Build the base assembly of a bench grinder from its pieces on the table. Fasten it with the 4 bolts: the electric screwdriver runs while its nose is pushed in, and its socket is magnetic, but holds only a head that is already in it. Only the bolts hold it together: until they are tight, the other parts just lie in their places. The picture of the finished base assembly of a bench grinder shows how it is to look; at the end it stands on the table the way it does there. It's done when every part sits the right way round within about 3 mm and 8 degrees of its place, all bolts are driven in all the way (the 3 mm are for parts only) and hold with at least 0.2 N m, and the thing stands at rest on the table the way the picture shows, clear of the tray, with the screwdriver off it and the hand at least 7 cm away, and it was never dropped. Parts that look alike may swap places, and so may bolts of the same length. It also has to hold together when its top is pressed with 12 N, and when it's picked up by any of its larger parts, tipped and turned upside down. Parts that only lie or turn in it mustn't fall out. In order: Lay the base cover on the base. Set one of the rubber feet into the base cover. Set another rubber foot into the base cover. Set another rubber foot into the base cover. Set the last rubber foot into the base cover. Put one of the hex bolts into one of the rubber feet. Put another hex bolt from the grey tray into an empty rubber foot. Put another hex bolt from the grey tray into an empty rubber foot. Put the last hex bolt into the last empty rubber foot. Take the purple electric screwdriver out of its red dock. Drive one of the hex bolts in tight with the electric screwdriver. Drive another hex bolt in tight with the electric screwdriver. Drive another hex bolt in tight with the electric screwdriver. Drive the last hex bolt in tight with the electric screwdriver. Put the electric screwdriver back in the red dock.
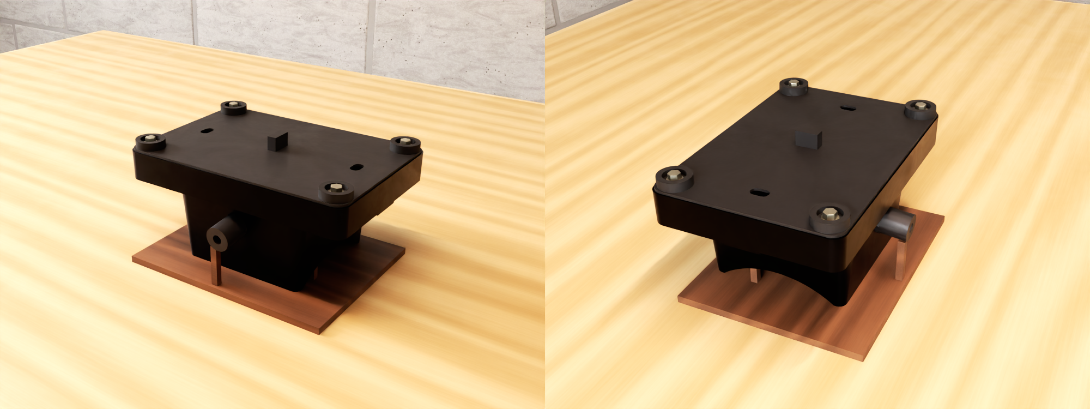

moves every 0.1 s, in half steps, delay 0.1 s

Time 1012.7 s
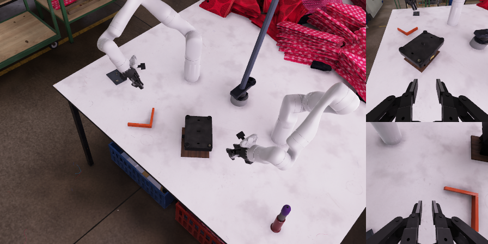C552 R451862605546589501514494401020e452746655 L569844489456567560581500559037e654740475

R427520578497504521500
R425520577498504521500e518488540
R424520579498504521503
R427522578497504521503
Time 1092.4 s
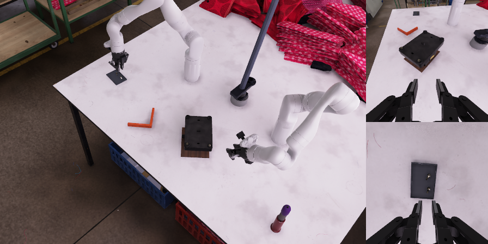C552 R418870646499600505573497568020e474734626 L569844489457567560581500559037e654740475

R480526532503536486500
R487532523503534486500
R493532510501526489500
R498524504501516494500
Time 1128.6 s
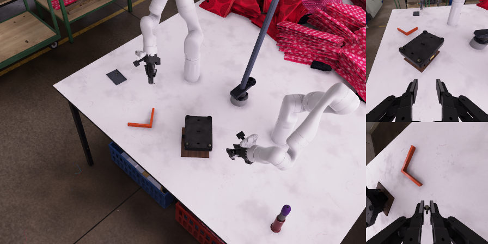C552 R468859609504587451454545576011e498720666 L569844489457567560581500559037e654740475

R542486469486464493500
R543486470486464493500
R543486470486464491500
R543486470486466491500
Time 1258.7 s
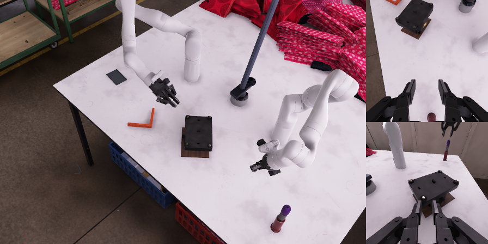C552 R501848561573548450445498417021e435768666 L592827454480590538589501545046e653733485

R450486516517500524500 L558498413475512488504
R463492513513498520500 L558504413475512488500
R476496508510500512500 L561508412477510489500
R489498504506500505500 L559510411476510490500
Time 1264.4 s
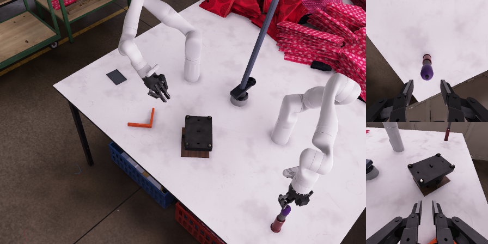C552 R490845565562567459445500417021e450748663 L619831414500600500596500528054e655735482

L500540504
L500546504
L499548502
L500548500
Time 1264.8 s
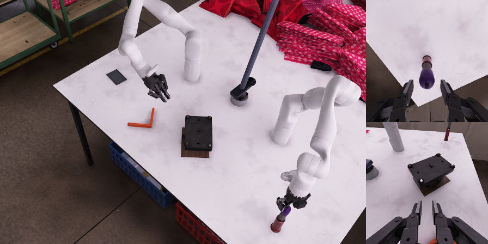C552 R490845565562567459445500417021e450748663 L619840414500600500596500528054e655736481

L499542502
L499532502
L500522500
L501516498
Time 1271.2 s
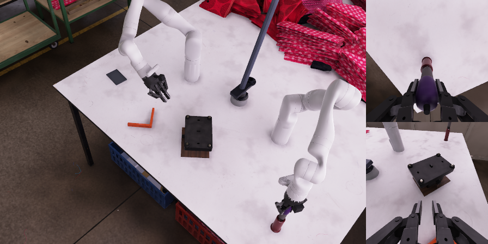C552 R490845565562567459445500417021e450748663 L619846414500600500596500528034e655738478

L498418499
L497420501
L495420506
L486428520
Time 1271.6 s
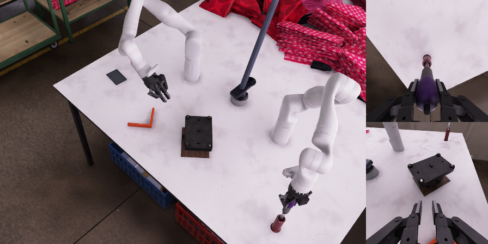C552 R490845565562567459445500417021e450748663 L619830414500600500596500528034e655734483

L464448547
L446468570
L439476584
L441478585
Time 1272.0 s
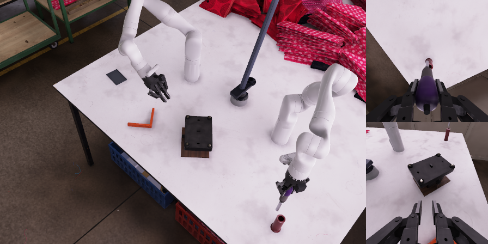C552 R490845565562567459445500417021e450748663 L613818423500600500596500527034e652729491

L438478586
L436478587
L438478588
L435478588
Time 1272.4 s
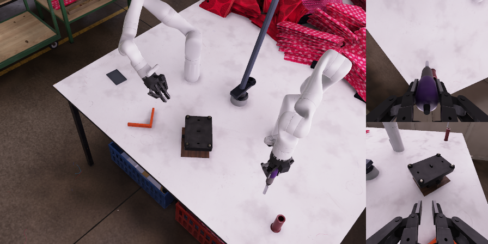C552 R490845565562567459445500417021e450749663 L600814441501600499596500528034e648723503

L435478588
L436480587
L436484587
L436486587
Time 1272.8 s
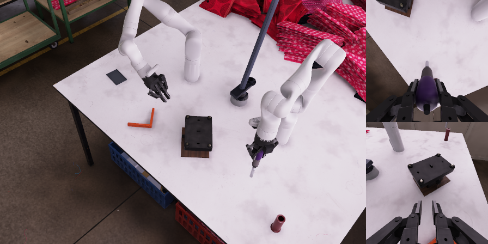C552 R490845565562567459445500417021e450748663 L587810459501600499596500528034e644720513

L435488588
L435488588
L435492588
L435496588
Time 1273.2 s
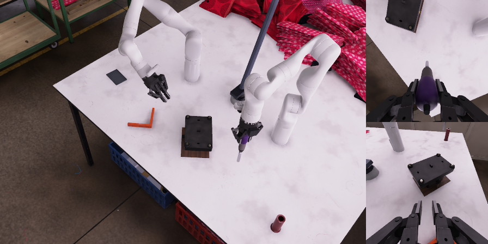C552 R490845565562567459445500417021e450748663 L573808478501600499596499528034e641719518

L435498588
L436502587
L436502587
L436504587
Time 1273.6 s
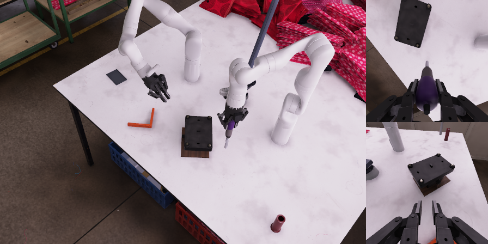C552 R490845565562567459445500417021e450748663 L560808496501600499596499528034e635719518

L434506586
L435512588
L437514589
L437514589e435518491
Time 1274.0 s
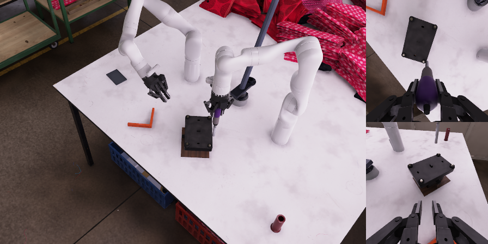C552 R490845565561567459445500417021e450748663 L547810514501600500596499528034e625721516

L438514588
L438514588
L436514587
L437514585
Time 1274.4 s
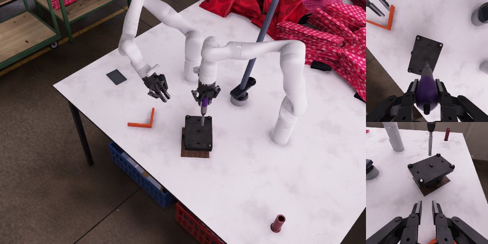C552 R490845565562567459445500417021e450748663 L534813533501600500596499528034e610726515

L441512580
L450510567
L466512543
L480510524
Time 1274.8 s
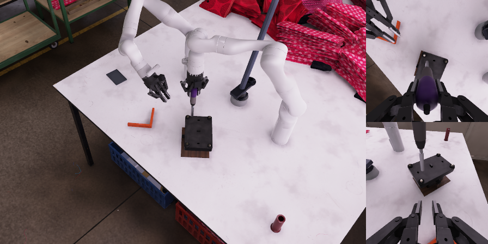C552 R490845565562567459445500417021e450748663 L522816549501600500596499528034e594731520

hold
hold
L501498498
hold
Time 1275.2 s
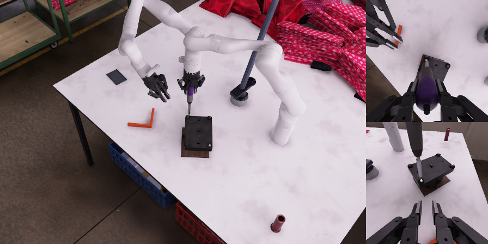C552 R490845565562567459445500417021e450748663 L519817552501600500596500527034e591733521

hold
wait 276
L499504502
L496512505
L496516505
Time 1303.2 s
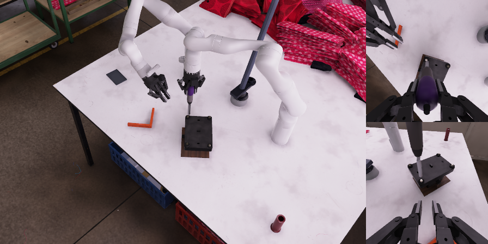C552 R490845565562567459445500417021e450748663 L519817552500600500596500528034e591733521

L495514502
L497510501
L498510499
L500510500
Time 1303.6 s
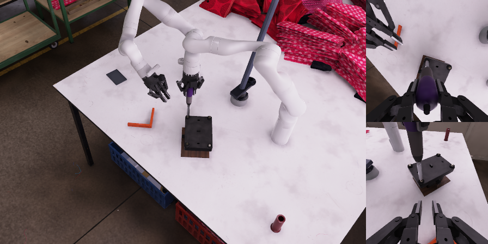C552 R490845565562567459445500417021e450748663 L518821553501600500596499528034e590734521

L500508500
L498506499500514500500
L499504497500530500500
L498504495500538500500
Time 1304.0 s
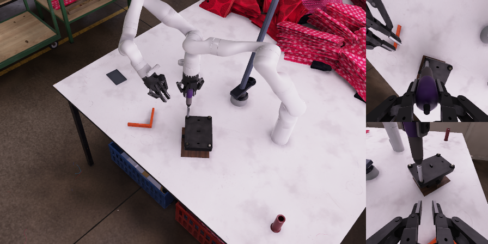C552 R490845565562567459445500417021e450748663 L518823553500600500597500524034e590734521

L500502496500540500500
L500502496500540500500
L499504497498540499500
L499502497498540499500
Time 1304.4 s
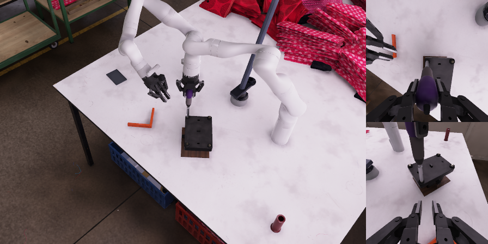C552 R490845565562567459445500417021e450748663 L518823552500600500600500496034e589735518

L498502499498540499500
L501502498498538499500
L500502500498538499500e489512486
L501502498498540499500
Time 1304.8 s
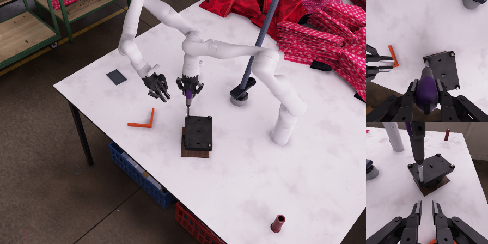C552 R490845565562567459445500417021e450748663 L518823553500600500595500467034e588737516

L501502498498540499500
L500500500498538499500
L499500502498536499500
L499500502500510500500
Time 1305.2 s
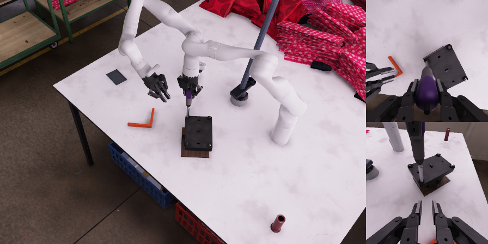C552 R490845565562567459445500417021e450748663 L518823553500600500581500442034e586738513

L501500503500480500500
L502500505499464502500
L503502508500462500500
L502502510500460500500
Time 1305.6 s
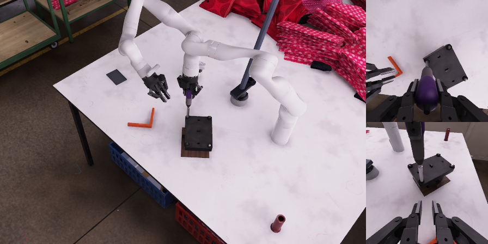C552 R490845565562567459445500417021e450748663 L518823553500600499585500447034e586738514

L503502508502460501500
L503498499502460501500
L503500495502462501500
L498500495501476498500
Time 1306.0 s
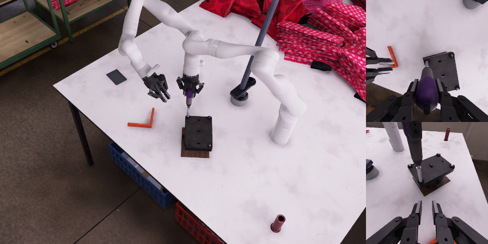C552 R490845565562567459445500417021e450748663 L518823554500600499597500474034e588736516

L494500499
L495500502500498500500
L501500503
hold
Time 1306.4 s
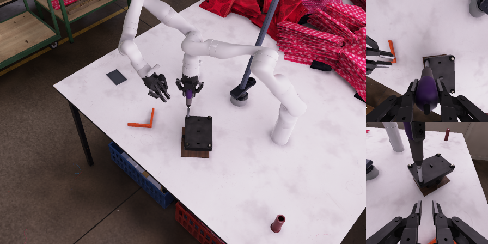C552 R490845565562567459445500417021e450748663 L518823553501600500599499485034e587736517

hold
hold
hold
hold
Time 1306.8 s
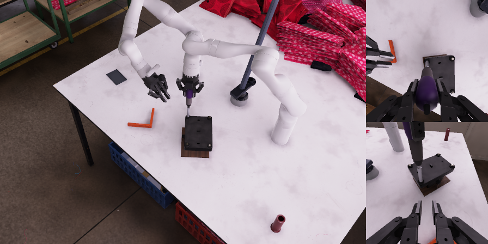C552 R490845565562567459445500417021e450748663 L518823553500600500599500485034e588736517

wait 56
L500504500500492500500
L500508500500476500500
L500510500500464500500
L501510498502460501500
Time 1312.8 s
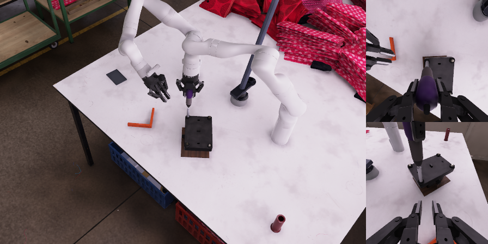C552 R490845565562567459445500417021e450748663 L518824553500600499600499496034e588736518

L501510498500460500500
L502510501500460500500
L502510501500468500500
hold
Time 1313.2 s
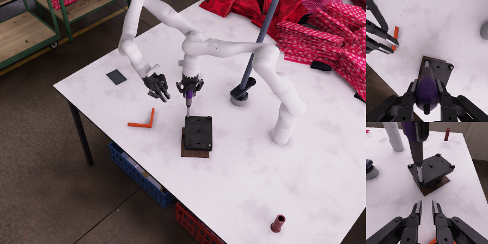C552 R490845565562567459445500417021e450748663 L518824553501600500597499524034e589735520

hold
hold
L500510500
hold
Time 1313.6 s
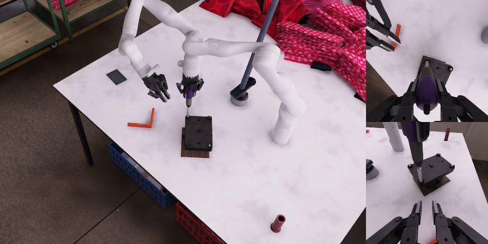C552 R490845565562567459445500417021e450748663 L518824553501600500596500527034e589734521

hold
hold
L500510500
hold
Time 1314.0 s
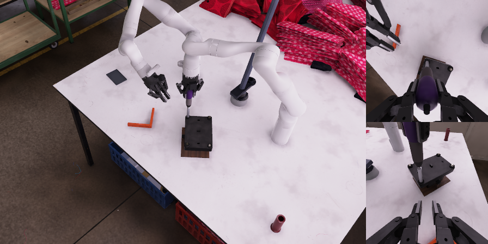C552 R490845565562567459445500417021e450748663 L518825553501600500596499527034e589734521

hold
L500510500
hold
hold
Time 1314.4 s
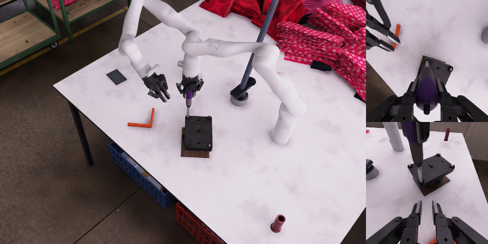C552 R490845565562567459445500417021e450748663 L518825553501600500596499528034e589734521

hold
L502510501
hold
hold
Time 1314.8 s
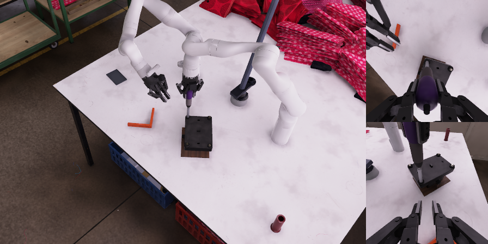C552 R490845565562567459445500417021e450748663 L518825553501600500596499528034e589734521

L500510500
hold
hold
hold
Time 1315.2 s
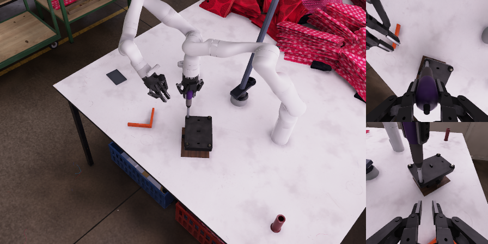C552 R490845565562567459445500417021e450748663 L518825553501600500596499528034e589734521

hold
L502510501
hold
hold
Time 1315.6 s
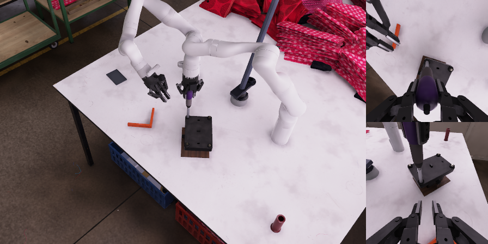C552 R490845565562567459445500417021e450748663 L518826553501600500596500528034e589734521

hold
L500510500
hold
hold
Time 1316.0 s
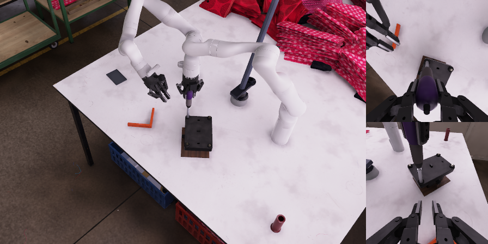C552 R490845565562567459445500417021e450748663 L518826553501600500596500528034e589734521

hold
hold
hold
hold
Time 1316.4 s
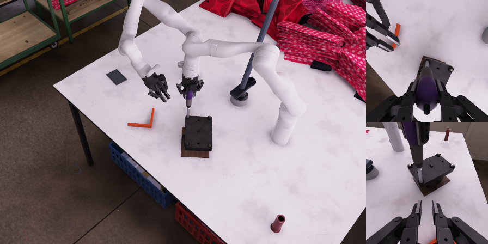C552 R490845565562567459445500417021e450748663 L518826553501600500596500528034e589734521

hold
hold
hold
hold
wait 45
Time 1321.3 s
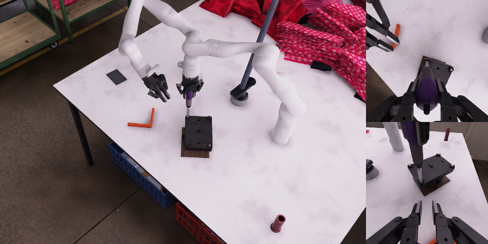C552 R490845565562567459445500417021e450748663 L518826553501600500596500528034e589734521

hold
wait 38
L503500499
L503488499
L503472499
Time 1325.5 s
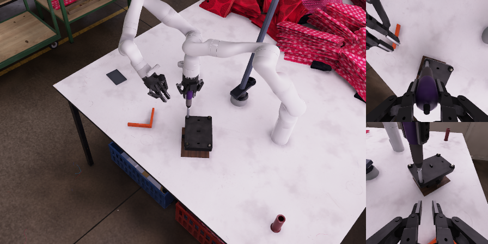C552 R490845565562567459445500417021e450748663 L518825553500600500596500527034e589734521

L504456500
L522450500
L547466499
L573478496
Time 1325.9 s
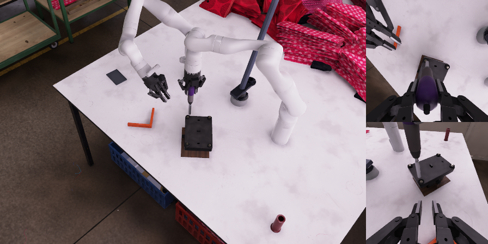C552 R490845565562567459445500417021e450748663 L521818553501600500596499527034e592732521

L589482494
L594494494
L588500494
L567506495
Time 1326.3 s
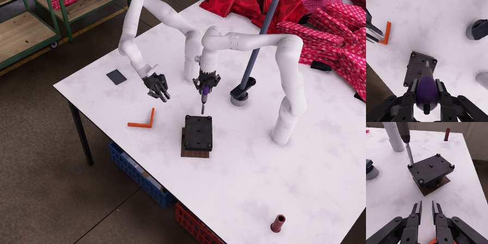C552 R490845565562567459445500417021e450749663 L539816552500600500596500527034e609724522

L544508497
L521508497
L509502500
hold
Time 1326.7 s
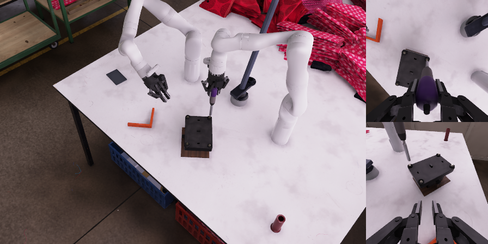C552 R490845565562567459445500417021e450749663 L547818551500600500596500527034e619721524

hold
hold
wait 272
L499500502
L496508503
